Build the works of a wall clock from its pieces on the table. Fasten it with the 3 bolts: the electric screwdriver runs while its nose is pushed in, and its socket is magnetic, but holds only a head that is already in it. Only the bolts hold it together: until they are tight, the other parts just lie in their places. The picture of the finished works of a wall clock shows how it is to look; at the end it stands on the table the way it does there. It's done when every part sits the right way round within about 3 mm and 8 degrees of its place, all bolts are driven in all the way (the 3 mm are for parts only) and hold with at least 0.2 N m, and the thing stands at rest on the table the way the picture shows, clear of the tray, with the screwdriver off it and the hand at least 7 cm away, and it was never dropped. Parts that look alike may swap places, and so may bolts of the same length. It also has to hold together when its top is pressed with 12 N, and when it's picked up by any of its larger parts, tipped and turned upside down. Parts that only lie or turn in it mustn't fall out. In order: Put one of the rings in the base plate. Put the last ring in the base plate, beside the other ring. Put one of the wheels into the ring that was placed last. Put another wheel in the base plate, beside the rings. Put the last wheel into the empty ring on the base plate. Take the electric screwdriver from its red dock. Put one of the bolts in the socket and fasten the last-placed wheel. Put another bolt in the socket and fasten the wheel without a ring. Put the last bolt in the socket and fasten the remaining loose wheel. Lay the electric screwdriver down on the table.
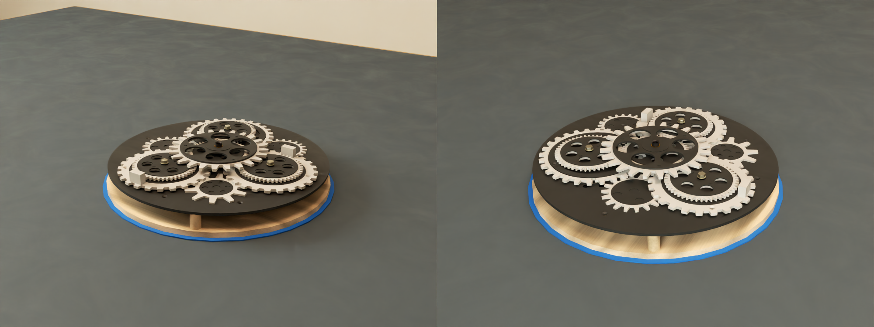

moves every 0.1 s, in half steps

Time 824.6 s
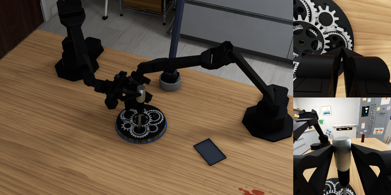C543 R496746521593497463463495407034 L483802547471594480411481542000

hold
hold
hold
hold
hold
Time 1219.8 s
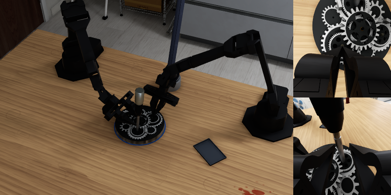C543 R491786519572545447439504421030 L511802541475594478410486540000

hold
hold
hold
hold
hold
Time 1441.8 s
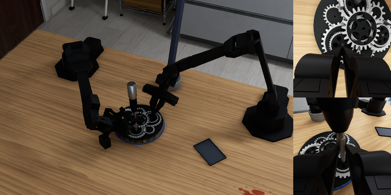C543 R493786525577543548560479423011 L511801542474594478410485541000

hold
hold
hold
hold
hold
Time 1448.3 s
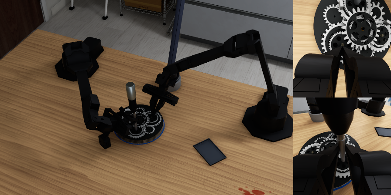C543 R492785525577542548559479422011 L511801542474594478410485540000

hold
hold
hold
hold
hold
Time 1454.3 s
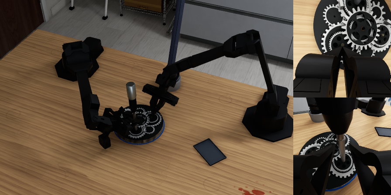C543 R492785525577542548559480422030 L511802542474594478410485541000

R501454494492514496500
R501448492492532493500
R500436487492550493500
R498438484494566492500
R495444484497574493500
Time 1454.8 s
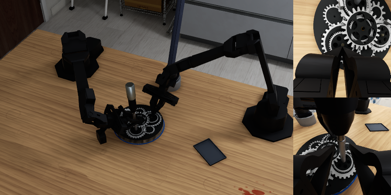C543 R493785524588540527536482409030 L511802542474594478410485541000

R494450487497578493500
R494454487499578493500
R493456488499580493500
R493458491501580492500
R492460493501580492500
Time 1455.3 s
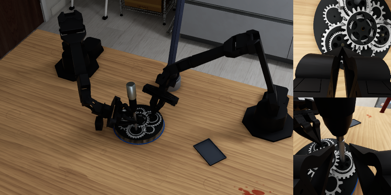C543 R491785522591537480484486402030 L511802542474594478410485541000

R491462495501578492500
R490466497501576492500
R490468500504572492500
R491470502504564492500
R491470505504552492470
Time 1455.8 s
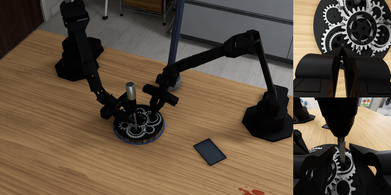C543 R490786522572537442440491420030 L511802542474594478410485541000

R494468505502536493500
R495466504501522494500
R498464501496512495500
hold
hold
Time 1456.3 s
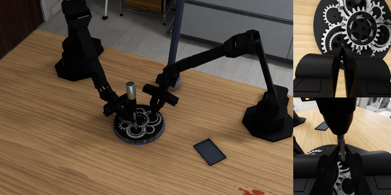C543 R489787522565539434431494428011 L511802542474594478410485541000

R500460500
R500458497493500495500
R503462495493498495500
R504472492493490495500
R506480488493480495500
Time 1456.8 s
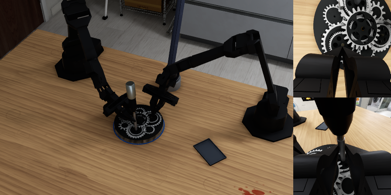C543 R489787522566539436432494427011 L511802542474594478410485541000

R509480485493466495500
R512480486493452495500
R510478490492442496500
R509476493490434497500
R507476497490432497500
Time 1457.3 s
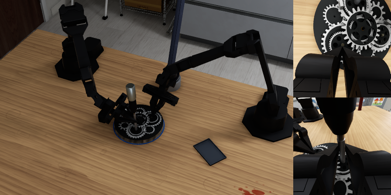C543 R490786521583536457456494410011 L511802542474594478410485541000

R506476498490430497500
R503476498492430499500
R503476498492430499500
R502476499493430498500
R500474500492430496500
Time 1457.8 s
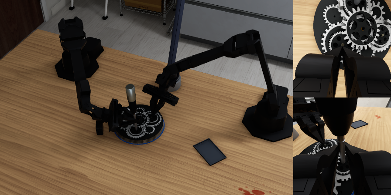C543 R493785522594535504508490401011 L511802542474594478410485541000

R499474498492430496500
R497474500492432496500
R496474498493440498500
R494474499492450499500
R495474497493466498500
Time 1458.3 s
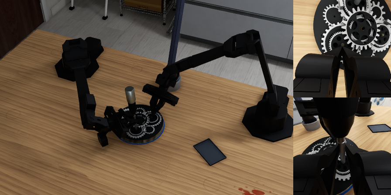C543 R493785524584535541548489413011 L511802542474594478410485541000

hold
R494476492
hold
R493476491495500497500
hold
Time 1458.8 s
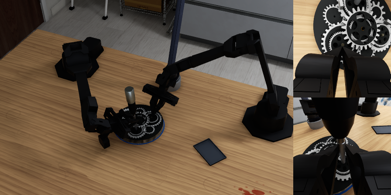C543 R493785524581535546553489416011 L511802542474594478410485541000

hold
hold
hold
hold
hold
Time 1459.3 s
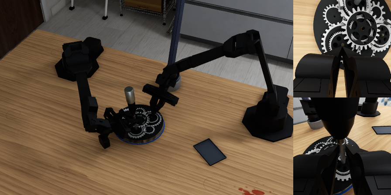C543 R493785525581535547553489416011 L511802542474594478410485541000

hold
hold
hold
hold
hold
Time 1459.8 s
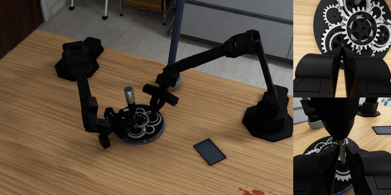C543 R493785525581535547553489416011 L511802542474594478410485541000

hold
hold
hold
hold
hold
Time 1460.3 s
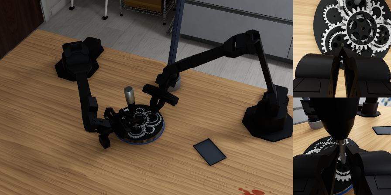C543 R493785525581535547553488416011 L511802542474594478410485541000

hold
hold
hold
hold
hold
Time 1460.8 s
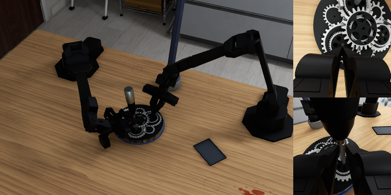C543 R493785525581535547553488416011 L511802542474594478410485541000

hold
hold
hold
hold
hold
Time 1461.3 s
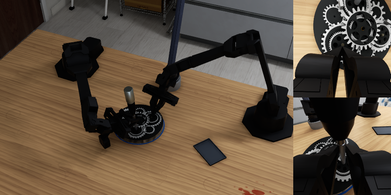C543 R493785525581535547554488416011 L511802542474594478410485541000

hold
hold
hold
hold
hold
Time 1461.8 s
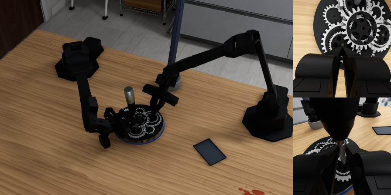C543 R493785525581535547554488416011 L511802542474594478410485541000

hold
hold
hold
hold
hold
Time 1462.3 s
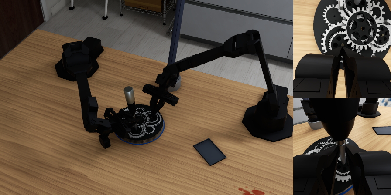C543 R493785525581535547554488416011 L511802542474594478410485541000

hold
hold
hold
hold
R491478489494504499519
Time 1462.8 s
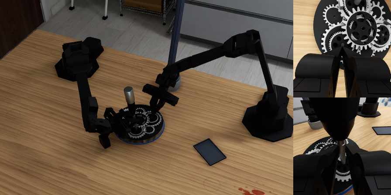C543 R493785525581535547554488416011 L511802542474594478410485541000

R495482491
R501488494497502500500
R507488499
R508486501499500498500
R507474499496502498500
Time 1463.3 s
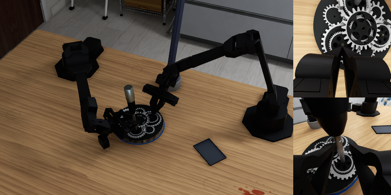C543 R493785524581535546553489416030 L511802542474594478410485541000

R503456498495508497500
R502450493495524497500
R498442488495542497500
R493436482496558498500
R489442480497570500500
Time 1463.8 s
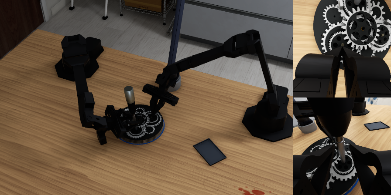C543 R493785523589534529533493406030 L511802542474594478410485541000

R491450482500576500500
R490454485500578500500
R493456488502578499500
R493460491503578500500
R493462495503578500500
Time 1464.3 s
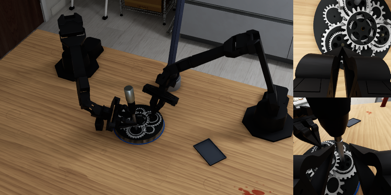C543 R491785520592536483482500402030 L511802542474594478410485541000

R492462496504580502500
R490462497504578502500
R490464500506576501485
R490466503504562499500
R491468505504546499471
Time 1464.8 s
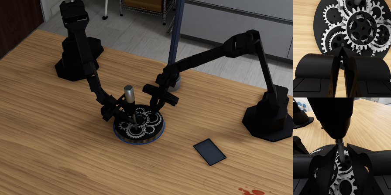C543 R490786520574541447440504420020 L511802542474594478410485541000

R495468504502528499500
R496466501498516497500
hold
hold
hold
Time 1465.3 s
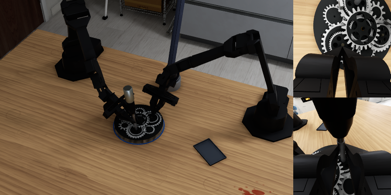C543 R489786521567543440431506428011 L511802542474594478410485541000

hold
hold
hold
R502472496495498497500
R504482492498492497500
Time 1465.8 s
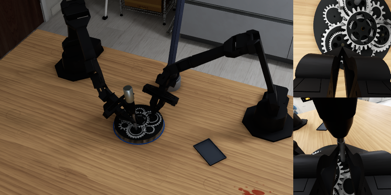C543 R489786521567543440431505427011 L511802542474594478410485541000

R508484488496478495500
R512482486495462494500
R513480487493448495500
R514480492492438496500
R512480496493432498500
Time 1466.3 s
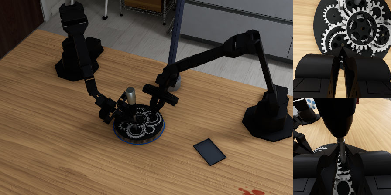C543 R491786520582541461455505411011 L511802542474594478410485541000

R510480497493430498500
R509482498492430499500
R507480499493430498500
R504480499493430498500
R503480500493432498500
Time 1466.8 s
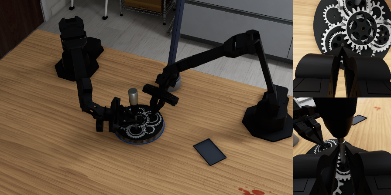C543 R493785521591540503502503400011 L511802542474594478410485541000

R504480502492432499500
R502478503492432499500
R501478504493434498500
R500478503493440498500
R498478501493454498500
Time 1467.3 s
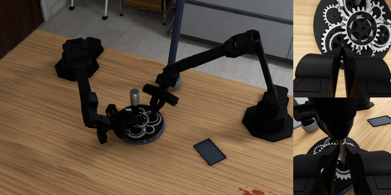C543 R494785524581541542546501411011 L511802542474594478410485541000

R499480498493470498500
hold
hold
hold
hold
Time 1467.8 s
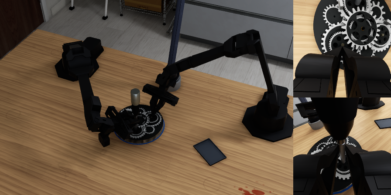C543 R494784524577541549554500416011 L511802542474594478410485541000

hold
hold
hold
hold
hold
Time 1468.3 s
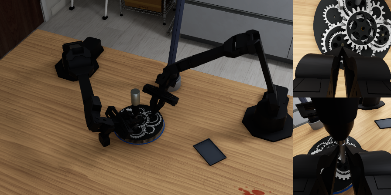C543 R494784524577541550554500416011 L511802542474594478410485541000

hold
hold
hold
hold
hold
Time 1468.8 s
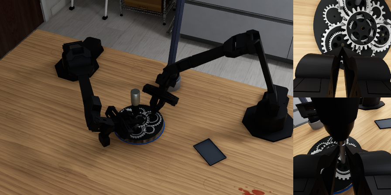C543 R494784524577541550555500416011 L511802542474594478410485541000

hold
hold
hold
hold
hold
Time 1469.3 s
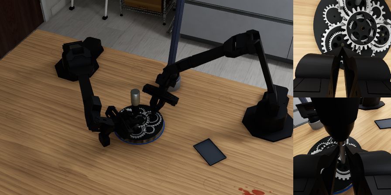C543 R494784524577541550555500416011 L511802542474594478410485541000

hold
hold
hold
hold
hold
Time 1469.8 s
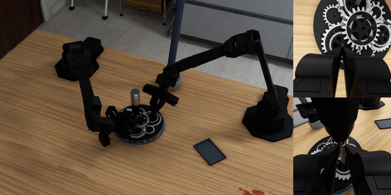C543 R494784524577541550555500416011 L511802542474594478410485541000

hold
hold
hold
hold
hold
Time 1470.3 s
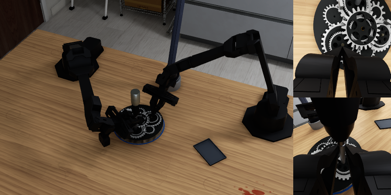C543 R494784524577541550555500416011 L511802542474594478410485541000

hold
hold
hold
hold
hold
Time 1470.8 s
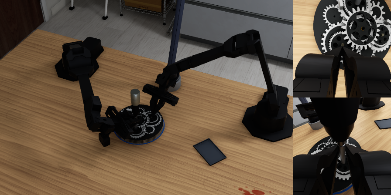C543 R494784524577541550555500416011 L511802542474594478410485541000

hold
hold
hold
hold
hold
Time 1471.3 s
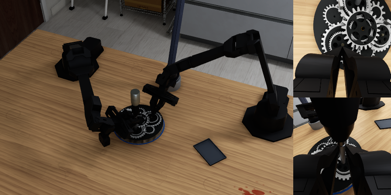C543 R494784524577541550555500416011 L511802542474594478410485541000

hold
R494484492
hold
hold
hold
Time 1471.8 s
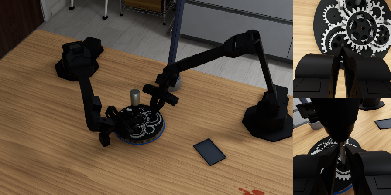C543 R494784524577541550555500416011 L511802542474594478410485541000

hold
R494484492496502498519
R497486493
R501490494497502500500
R504490499499500498500
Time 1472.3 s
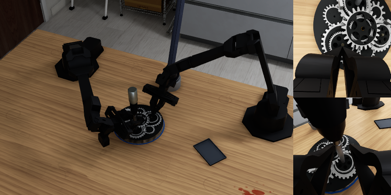C543 R494784524577541549554500416030 L511802542474594478410485541000

hold
R504478499496502498500
R503458498492508496500
R502450493492522496500
R500438490490538497500
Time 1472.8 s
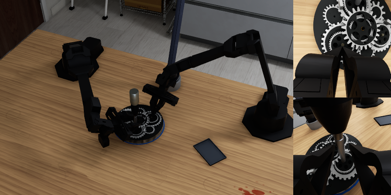C543 R494787524579540546549502413030 L511802542474594478410485541000

R496434483489556499500
R492440481490568500500
R491450482493576503500
R492454486495580504500
R494456489495580504500
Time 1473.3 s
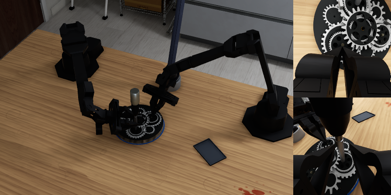C543 R493785521590544506505504400030 L511802542474594478410485541000

R494458492495580504500
R495460494495578507500
R493462495495578507500
R492462496495578507500
R492464499497576505482
